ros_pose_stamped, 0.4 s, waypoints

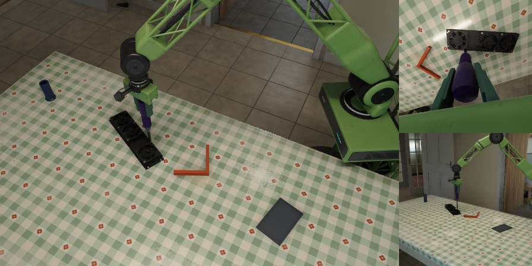R 904 81 203, 0 0 -100, 78 -63 0, 37. Base. Camera 755 890 1084, -3 -62 -78, -100 5 0
pose: {position: {x: 0.9042, y: 0.0806, z: 0.2033}, orientation: {x: 0.902, y: 0.431, z: 0.001, w: 0.000}}
gripper: {position: 0.0375}
base: {forward: 0.0000, left: 0.0000, turn_left: 0.000}

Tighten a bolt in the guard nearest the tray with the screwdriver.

pose: {position: {x: 0.9033, y: 0.0801, z: 0.2010}, orientation: {x: 0.902, y: 0.431, z: 0.001, w: 0.000}}
gripper: {position: 0.0275}
